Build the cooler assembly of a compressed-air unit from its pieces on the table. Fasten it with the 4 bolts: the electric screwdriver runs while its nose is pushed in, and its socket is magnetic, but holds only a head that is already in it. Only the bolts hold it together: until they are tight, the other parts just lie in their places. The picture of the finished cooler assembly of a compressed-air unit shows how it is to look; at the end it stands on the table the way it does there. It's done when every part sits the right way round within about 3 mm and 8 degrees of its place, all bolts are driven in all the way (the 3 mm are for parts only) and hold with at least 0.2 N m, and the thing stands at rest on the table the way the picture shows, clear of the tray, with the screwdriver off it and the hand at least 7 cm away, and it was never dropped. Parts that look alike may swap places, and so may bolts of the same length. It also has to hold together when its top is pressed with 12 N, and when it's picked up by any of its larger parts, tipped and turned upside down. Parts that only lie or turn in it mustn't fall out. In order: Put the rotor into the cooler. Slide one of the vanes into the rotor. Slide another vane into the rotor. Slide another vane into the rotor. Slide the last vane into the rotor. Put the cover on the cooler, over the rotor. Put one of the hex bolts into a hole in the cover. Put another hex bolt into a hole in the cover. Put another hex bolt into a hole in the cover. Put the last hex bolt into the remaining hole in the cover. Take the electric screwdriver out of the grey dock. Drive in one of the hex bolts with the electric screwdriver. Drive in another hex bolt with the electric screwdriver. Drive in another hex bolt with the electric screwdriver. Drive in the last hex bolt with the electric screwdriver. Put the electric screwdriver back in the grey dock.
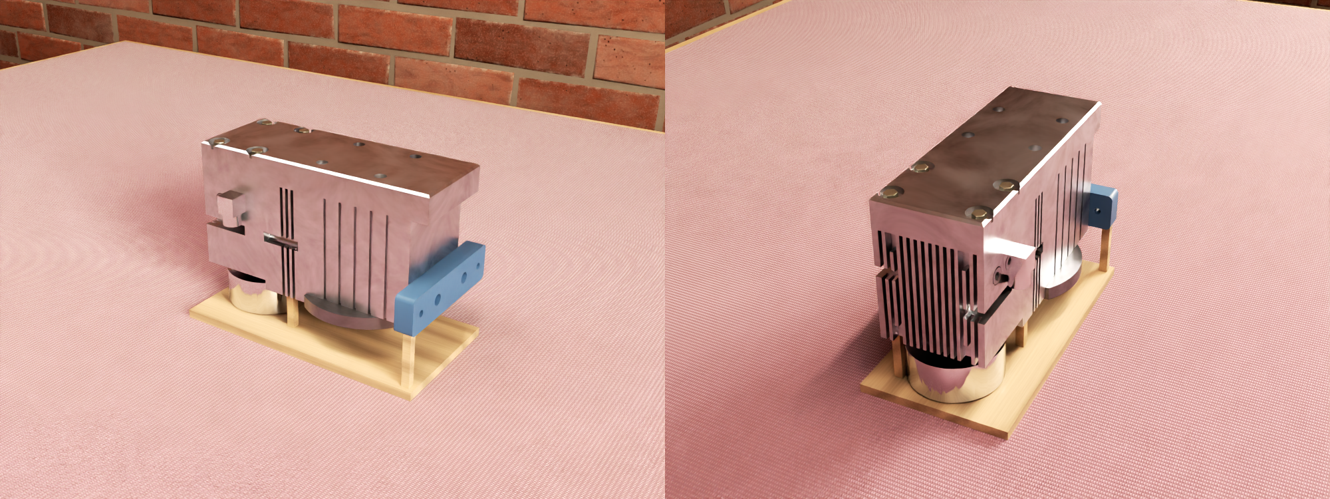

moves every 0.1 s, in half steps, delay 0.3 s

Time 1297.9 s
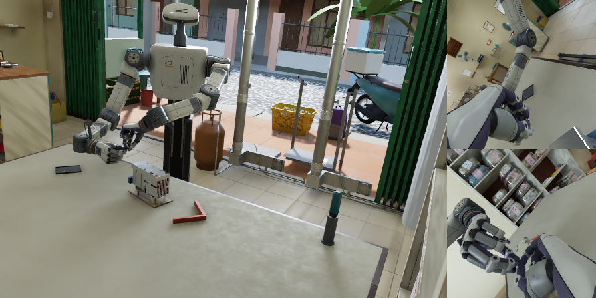C520 R409650640596508527527500404000t518540605i519554607m507544566r490542559l479541553e362644731 L410645639464593495568522430003t515462624i523445625m506444625r490460566l478461560e489594685

Rt500497500i500503500
Rt500494500i499505500
Rt500493501i499506500m500500502r500500502l500499502
Rt499494501i499505501m500500506r500500503
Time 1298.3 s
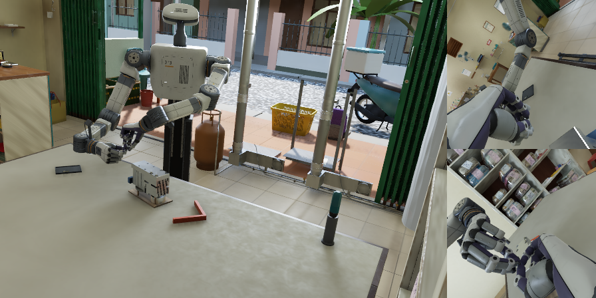C520 R409650640596508527527500404000t518540606i519555607m507544566r490542559l479541553e362644731 L410645639464593495568522430003t515462624i523445625m506444625r490460566l478461560e489594685

Rr500500504
Rm500500505l500500502
R498500499
R495500497r500500502l500500502
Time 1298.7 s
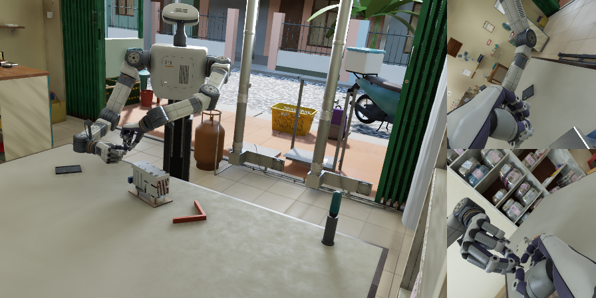C520 R409650640596508527527500404004t518533606i518561607m507544568r490542560l479540555e362644731 L410645639464593495568522430003t515462624i523445625m506444625r490460566l478461560e489594685

R481498493m499500501l500500502
R467496487
R455494484r500499502l500499502
R451496484m500500501
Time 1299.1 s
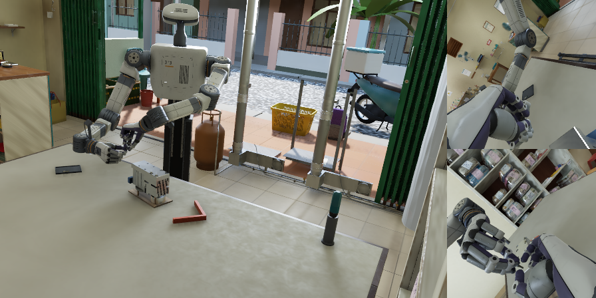C520 R409650640596508527527500404006t518532607i518562608m507544573r490542563l479540557e362644731 L410645639464593495568522430003t515462624i523445625m506444625r490460566l478461560e489594685

R461496489r500499501
R477498492
hold
R498500499
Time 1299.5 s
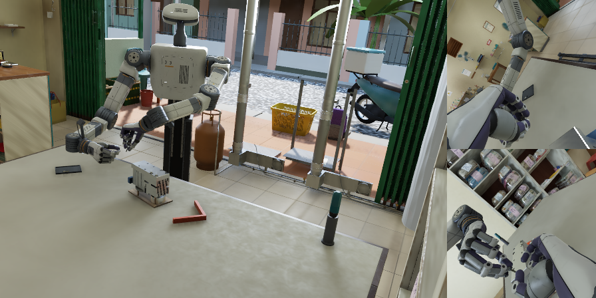C520 R399649636596508527527500404006t518531607i518562608m506543574r490541566l478539559e359640727 L410645639464593495568522430003t515462624i523445625m506444625r490460566l478461560e489594685

hold
hold
hold
hold
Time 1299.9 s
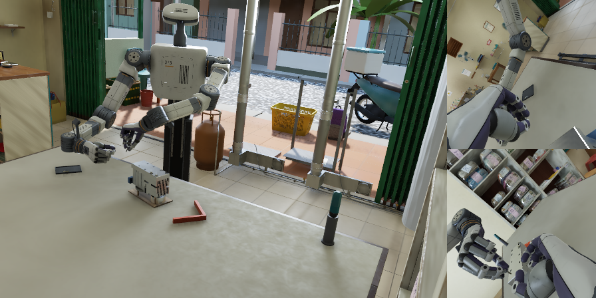C520 R397649636596508527527500404007t518531607i518562608m506543574r490540566l478539559e358640726 L410645639464593495568522430003t515462624i523445625m506444625r490460566l478461560e489594685

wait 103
L502500499500498500500e505492496
L507498496501494498500
L516496491503490495500
L527496485505484494500
L539496478506478492500
L553496469507470489500
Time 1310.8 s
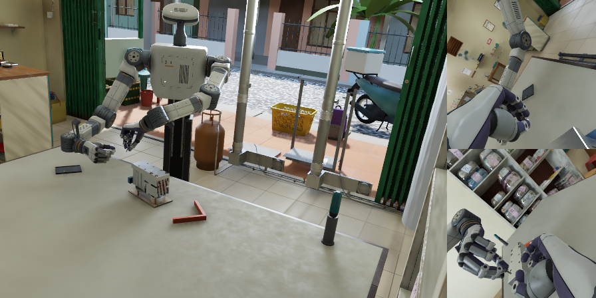C520 R397649636596508527527500404007t518531607i518562608m506543574r490540566l478539559e358639726 L411645639465594494570522432003t515462624i523445625m506444625r490460566l478461560e491593685

L560498465507468488500
L564502462509466487500
L565504461509466487500
L569506460509466487500
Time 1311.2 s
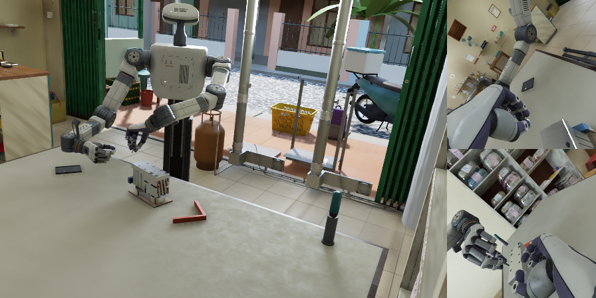C520 R397649636596508527527500404007t518531607i518562608m506543574r490540566l478539559e358639726 L420644634473596493582519446003t515462624i523445625m506444625r490460566l478461560e501592684

L571506459507466488500e539484498
L573506459509466487500
L571504459509466487500
L568510462509468487500
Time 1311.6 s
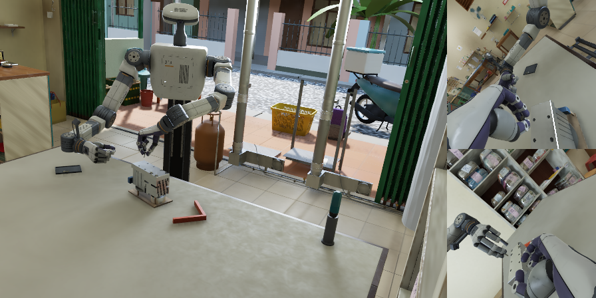C520 R397649636596508527527500404007t518531607i518562608m506543574r490540566l478539559e358639726 L434645626484598494594514468003t515462624i523445625m506444625r490460566l478461560e510590684

L558510463505472488500
L547516469503478491500
L531520478503486495500
L516524491503492497500
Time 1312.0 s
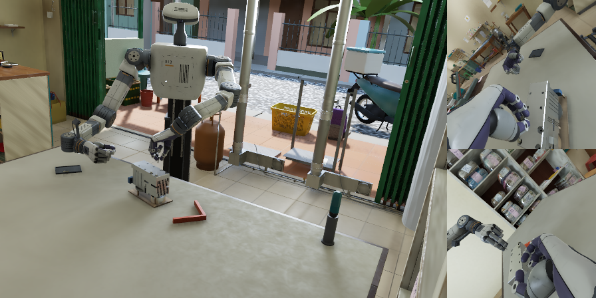C520 R398649636596508527527500404007t518531607i518562608m506543574r490540566l478539559e359639726 L447646619492600497599507489003t515462624i523445625m506444625r490460566l478461560e513588684

L505520496501496498500
L502516499
L500512500
L500506500
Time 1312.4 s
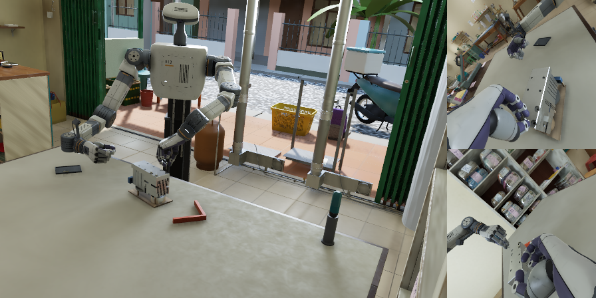C520 R398649636596508527527500404007t518531607i518562608m506543574r490540566l478539559e359639726 L455651614497600499600503502003t515462624i523445625m506444625r490460566l478461560e512589684

hold
hold
hold
hold
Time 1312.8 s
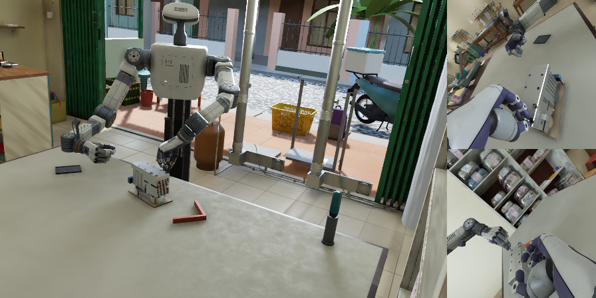C520 R397649636596508527527500404007t518531607i518562608m506543574r490540566l478539559e359639726 L455653614498600499600502502003t515462624i523445625m506444625r490460566l478461560e512590684

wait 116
L500502500
L501504502
L501508504
L501508504
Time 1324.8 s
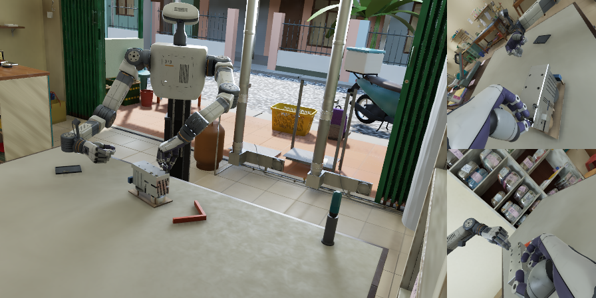C520 R397649636596508527527500404007t518531607i518562608m506543574r490540566l478539559e359639726 L455653614498600499600502502003t515462624i523445625m506444625r490460566l478461560e512590684

L501506502
hold
hold
hold
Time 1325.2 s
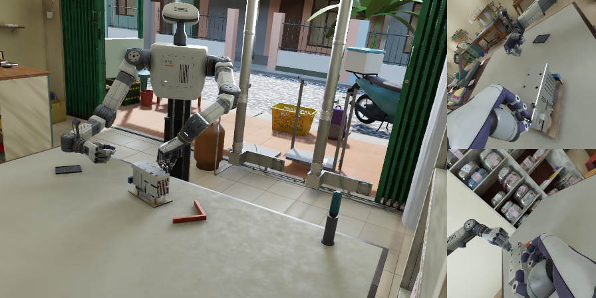C520 R397649636596508527527500404007t518531607i518562608m506543574r490540566l478539559e358639726 L455654614498600499600502502003t515462624i523445625m506444625r490460566l478461560e512591685

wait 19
L498500501
hold
hold
hold
hold
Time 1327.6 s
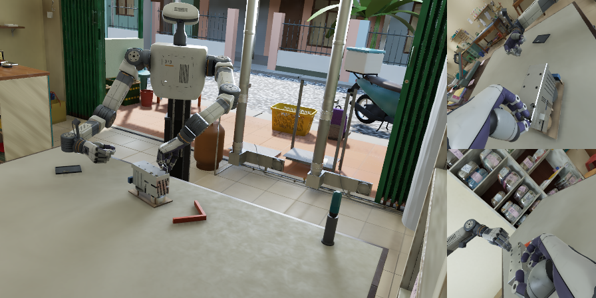C520 R397649636596508527527500404007t518531607i518562608m506543574r490540566l478539559e359639726 L455654614498600499600502502003t515462624i523445625m506444625r490460566l478461560e512591685

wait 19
L501502502
hold
hold
hold
hold
hold
hold
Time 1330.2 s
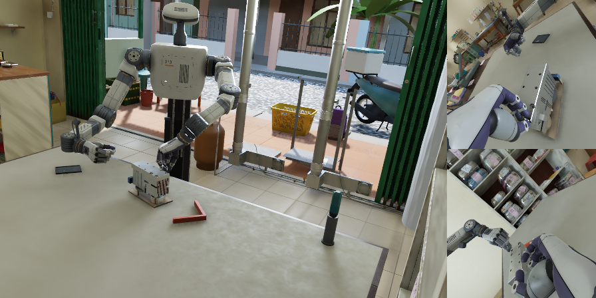C520 R397649636596508527527500404007t518531607i518562608m506543574r490540566l478539559e359639726 L455654615498600499600502502003t515462624i523445625m506444625r490460566l478461560e513591685

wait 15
L502500499
hold
hold
L499500498
hold
hold
hold
